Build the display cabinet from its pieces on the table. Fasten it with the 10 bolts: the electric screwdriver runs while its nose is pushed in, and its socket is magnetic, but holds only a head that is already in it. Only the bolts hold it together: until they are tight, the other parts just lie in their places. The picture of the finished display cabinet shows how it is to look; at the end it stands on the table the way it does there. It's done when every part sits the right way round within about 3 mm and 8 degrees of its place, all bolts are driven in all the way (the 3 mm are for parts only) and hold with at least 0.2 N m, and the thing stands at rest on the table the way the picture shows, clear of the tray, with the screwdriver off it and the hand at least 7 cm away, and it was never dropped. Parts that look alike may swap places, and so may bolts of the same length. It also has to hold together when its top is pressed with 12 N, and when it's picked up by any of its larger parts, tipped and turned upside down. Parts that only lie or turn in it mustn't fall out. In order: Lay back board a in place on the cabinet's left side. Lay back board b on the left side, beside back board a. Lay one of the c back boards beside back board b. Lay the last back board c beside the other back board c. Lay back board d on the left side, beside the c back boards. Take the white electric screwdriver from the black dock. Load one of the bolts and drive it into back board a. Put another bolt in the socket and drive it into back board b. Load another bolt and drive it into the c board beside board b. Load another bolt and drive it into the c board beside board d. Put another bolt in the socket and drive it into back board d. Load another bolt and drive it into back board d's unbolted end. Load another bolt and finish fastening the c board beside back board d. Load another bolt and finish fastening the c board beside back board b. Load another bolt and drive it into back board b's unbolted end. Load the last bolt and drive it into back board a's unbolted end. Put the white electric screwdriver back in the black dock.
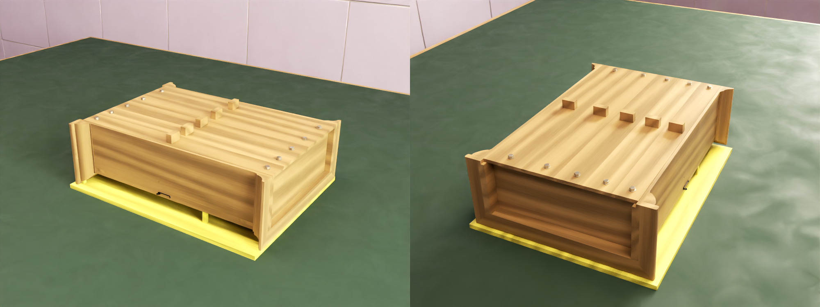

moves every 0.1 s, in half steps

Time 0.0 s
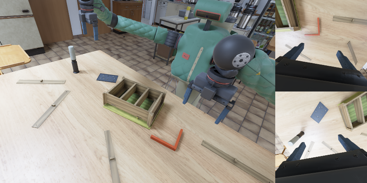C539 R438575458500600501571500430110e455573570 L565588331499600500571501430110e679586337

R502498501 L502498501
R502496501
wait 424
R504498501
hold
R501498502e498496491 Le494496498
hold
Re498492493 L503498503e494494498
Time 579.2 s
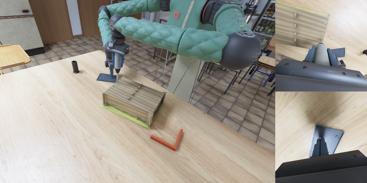C539 R464653479502600501537500407001e437565597 L482602425499600499412500547037e587537354

R504436501510518472500 L502506501
R504436499513528458500 L502506501
R501440496514534448500 L502506501
R496446493511536443500
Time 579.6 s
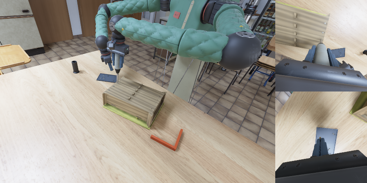C539 R465641479525597506523500403001e437563598 L482602425499600499412499547037e586538354

R490450489505538441500
R489454487501538440500 L502504501
R485456486499536442500
R480456482495536443500e513538514
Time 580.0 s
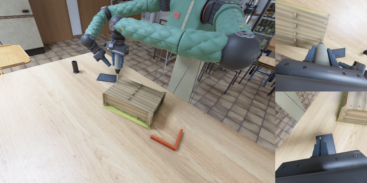C539 R463629476568573494491500400001e439569602 L482603425499600499412500547037e586538354

R479454476490538444500
R485452471488536445500
R502458468486532453500
R522468464484528459500
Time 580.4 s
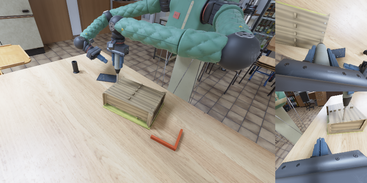C539 R460619470586539469466500406001e443578607 L482603425499600499412500547037e586538354

R533478469486524467500
R536486474488518474500
R529492483491510485500e512526493
R524496488
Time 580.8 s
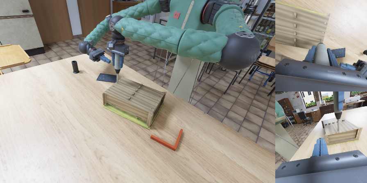C539 R466616464587519454454500411001e447586610 L482603425499600499412500547037e586538354

R514496493
hold
hold
hold
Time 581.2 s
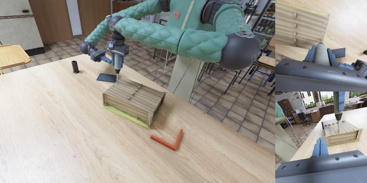C539 R467616463587519454453500412001e447586610 L482603425499600499412500547037e586538354

hold
hold
hold
hold
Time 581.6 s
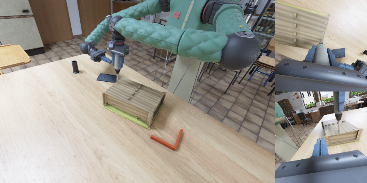C539 R467616463587519454453500412001e447586610 L482603425499600499412500547037e586538354

hold
L504504501
hold
hold
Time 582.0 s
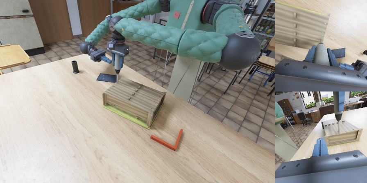C539 R467616463587519454453500412001e447586610 L482603425499600499412500547037e587538354

hold
hold
hold
L503502503
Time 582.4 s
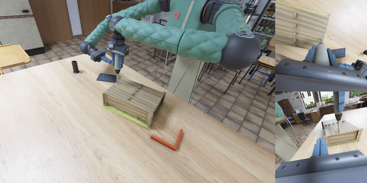C539 R467616463587519454453500412001e447586610 L482603425499600499412499547037e587538354

hold
hold
L502504501
hold
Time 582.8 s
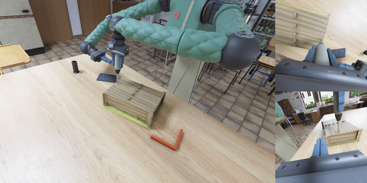C539 R467616463587519454453500412001e447586610 L482603425499600498412500547037e586538354

hold
L502504501
hold
hold
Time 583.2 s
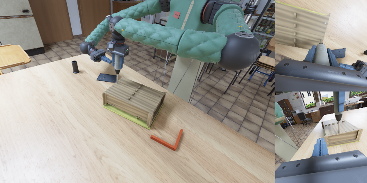C539 R467616463587519454453500412001e447586610 L482603425499600499412500547037e586538354

hold
hold
L504504501
hold
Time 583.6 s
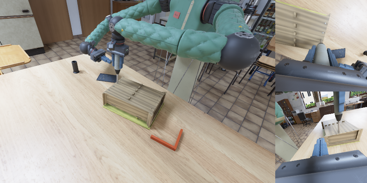C539 R467616463587519454453500412001e447586610 L482604425499600499412500547037e586538354

hold
hold
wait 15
L502494501
L502482501
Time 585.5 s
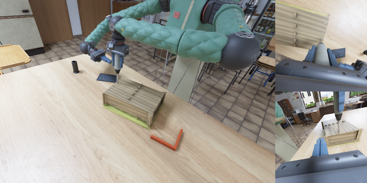C539 R467616463587519454453500412001e447586610 L482603425499600499412500547037e586538354

L502464501e493484502
R504496501 L501442504
L498428516
L494422531
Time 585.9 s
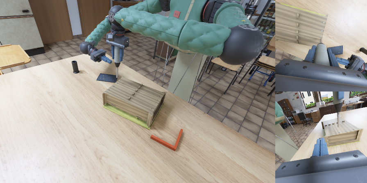C539 R468616463587519454453500412001e447585610 L481591428499600499412499547037e585533354

L482432551
L471450571e430478531
Re499512487 L464462581
L463464585e416486544
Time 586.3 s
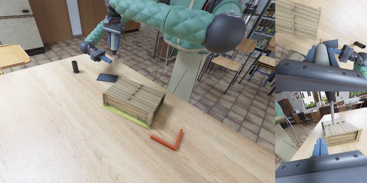C539 R467616463587519454453500412001e447584610 L474581443499600499412500547037e573527360

Re494518490 L468472581
R502490499500500500500 L471466569e433486540
Re497512487 L481482557
L483480547e455492529
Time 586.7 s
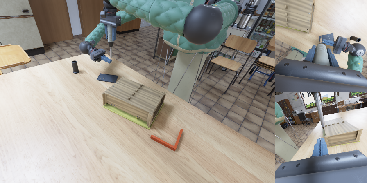C539 R468616463587519454453500412001e447585610 L468576458499600499412500547037e559524368

Re499514489 L491496533
L492492521e477500517
L499504510
L501492504
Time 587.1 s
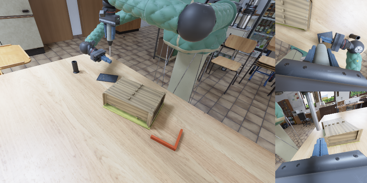C539 R467616463587519454453500412001e447585610 L466576462499600499412499547037e554524371

hold
hold
R502498501
R502498501
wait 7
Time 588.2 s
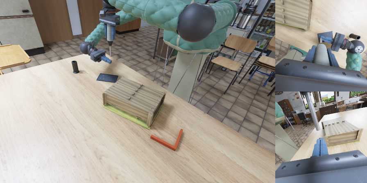C539 R467616463587519454453500412001e447585610 L466576462499600499412499547037e554524372

hold
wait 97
L500496494505490497500
L496500484513472491500
L494506476521456485500
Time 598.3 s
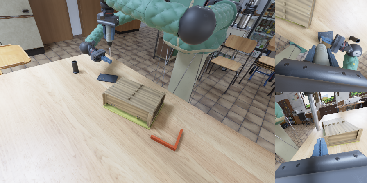C539 R468616463587519454453500412001e447585610 L465577460504600506406501534037e555526371

L491510471524448481500
L489514470522448479500e510538494
Re499508489 L488520474518454478500
L493518481512468485500e499530502
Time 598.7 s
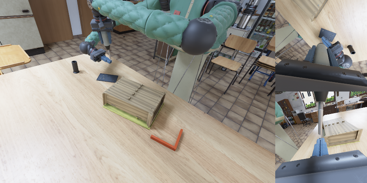C539 R467616463587519454453500412001e447585610 L462581454513596523401513502037e558534369

Re499514489 L498516491506484493500
L501502498
L504506501e492508506
L503496503498500501500
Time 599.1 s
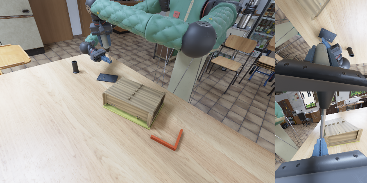C539 R467615463587519454453500412001e447585610 L462584454514595526401516495037e559536368

L509496506495500503500
L514494516488500507500
L518488525476500512500
L522488535469502517500
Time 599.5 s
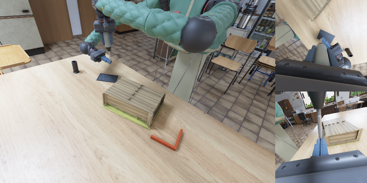C539 R468616463587519454453500412001e447585610 L464583458507599513401508493037e558532369

L522492535469500517500
L516494525476508512500e476472519
R502494499 L508496508490524506500
L504498499498534501500
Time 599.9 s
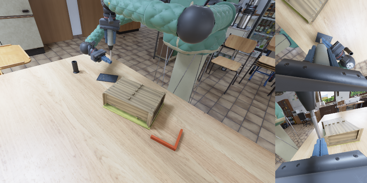C539 R468616463587519454453500412001e447587610 L467583462500600500400500505037e554526372

L503494497500536500500
L505498497500536500500
L504498499500536500500e495504503
L504498501498536499500
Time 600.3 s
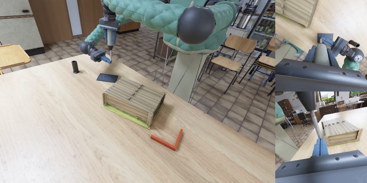C539 R468615463587519454453500412001e447586610 L467583462499600500405499532037e555526371

L502498501498536499500
L502498499500536500500
L502494499500536500500
L504494499499536502500
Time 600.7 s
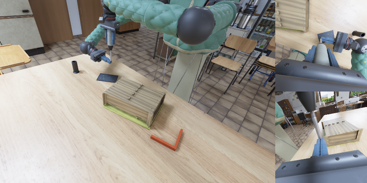C539 R467616463587519454453500412001e447586610 L467583462499600500418500557037e554526371

L504494499499534502500e495502503
Re499506487 L502494499500536500500
L502496499498536499500e495504505
Re499516489 L504500499498536499500
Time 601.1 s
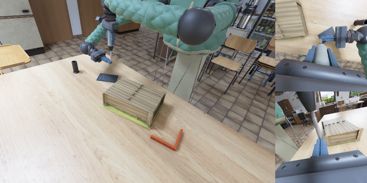C539 R468616463587519454453500412001e447587610 L467584462499600500434499575037e555527371

L502490499499536502500
L504492499499536502500
L506500500498536499500
L502494501498528499500
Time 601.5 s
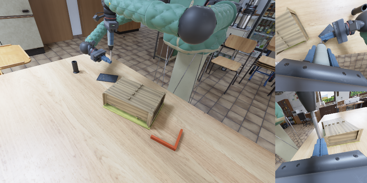C539 R468616463587519454453500412001e447586610 L467583462499600500460500592037e555525371

L502496501500512500500
hold
L504496499
hold
L504496499
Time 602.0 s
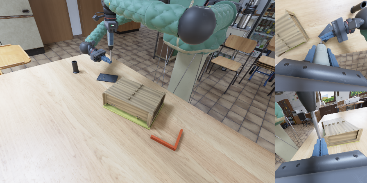C539 R467616463587519454453500412001e447586610 L467584462499600500463499593037e555526371

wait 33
R502496499500500500515
R502498499500500500508
hold
hold
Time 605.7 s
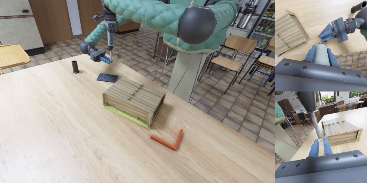C539 R467616463587519454453500412016e447586610 L467584462499600500462500593037e555526371

hold
R497496503 L504492499
R487496509 L509490498
R477498517 L512486495
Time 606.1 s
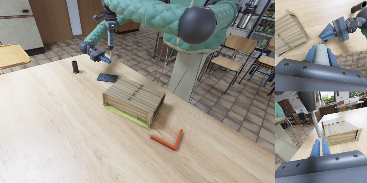C539 R466616464587519454453500412009e447586610 L467583462499600500462499593037e555525371

R467502524501498502500 L517484492
R464512528507490514500 L520482487500498500500
R471524530514476533500 L522484481500496500500
R480530528519464546500 L524488473500490500500
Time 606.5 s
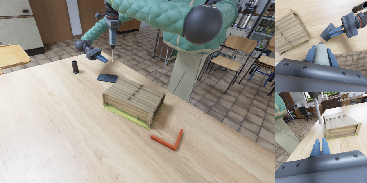C539 R458619470588531463461500408009e445581610 L471581459499600500461500592037e559524368

R485534525517460552500e468446442 L526492465500482500500
R488536522512460555500 L527494462500476500500
R488536522510460556500 L525496459500472500500
R487534519505460557500 L525502461500468500500
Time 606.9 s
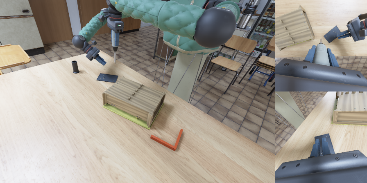C539 R455628476574567493491500400009e439570601 L476580451499600500446499584037e567525363

R486530515501460558500 L525506461500464500500
R487528511497462557500 L527510462500464500500e534508482
R487526509491462556500e489472478 L527516462500466500500
R486526507488460555500 L524516465498468499500
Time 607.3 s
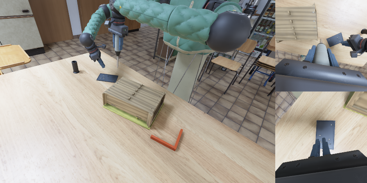C539 R451635478544590507517500401009e436562598 L480583443499600500427499569037e576526359

R485526502484460554500 L523514469500472500500
R487528501480462551500 L522514473500476500500
R488528499477462548500 L519514476500482500500
R490528499476464543500 L516514479500486500500
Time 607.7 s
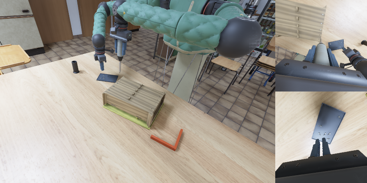C539 R447643479500600499549500413009e436560601 L485588436499600500414500551037e582528355

R493526496475468539500 L512514485500490500500
R493520494478476529500 L508514492
R497522497482482522500 L506514493
R499522498488488513500 L505510495
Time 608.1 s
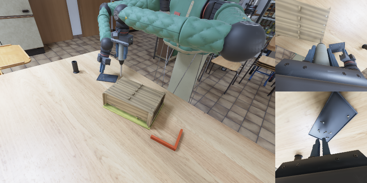C539 R445648478478596481566500424009e438562607 L487593433499600500412500547037e585531354

R501520498 L503504497
R502514499 L502500499
L502498501
hold
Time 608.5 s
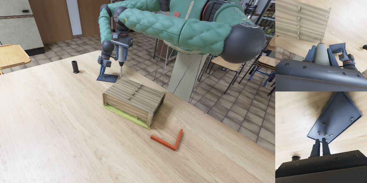C539 R444652477477595479567500426009e439564608 L487594433499600500412500547037e586532354

hold
hold
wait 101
R502498501
R503502505 L502500501
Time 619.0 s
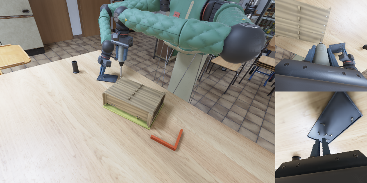C539 R444652477477595479567500426009e439564608 L487594433499600499412500547037e586532354

R504506507 L502506501
R506510508 L502512501
R507514506499498502500 L502516501
R505514503 L502514501e493508502
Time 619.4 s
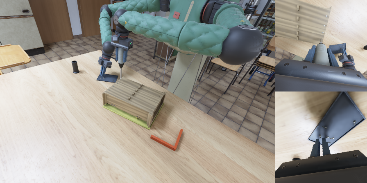C539 R445655479476595478567500426009e439566609 L486597433499600499412500547037e585534354

R504510501e499504487 L504510499
L506504502
R502500501500500500491 L505500503499498502500
L499500502
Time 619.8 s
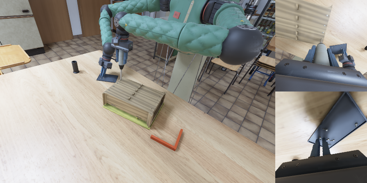C539 R445656479476595478567500426009e439565608 L487600433499600499412499547037e585533354

L495496497500500500500
L501496496
L509498498
L505498503
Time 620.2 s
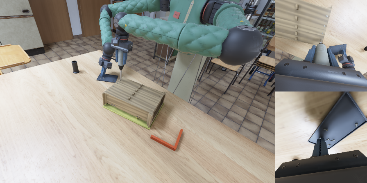C539 R445656479476595478567500426001e439565609 L487600432498600499412499547037e586534354

L500498506
L499498504
L499498498
L502498499
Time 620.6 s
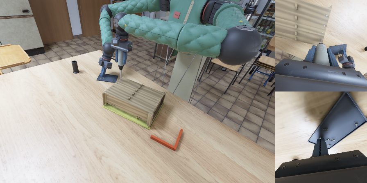C539 R445656479476595478567500426001e439565609 L486601433499600499412500547037e585534355

L508496502
L506494502
L500496500
hold
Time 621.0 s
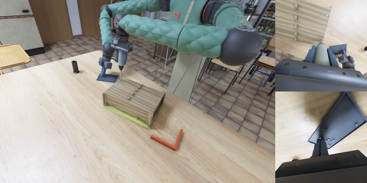C539 R445656479476595478567500426001e439565609 L486601433499600499412499547037e585534355

hold
L502494501
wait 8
R502492501 L502498501
R504482501 L502502501
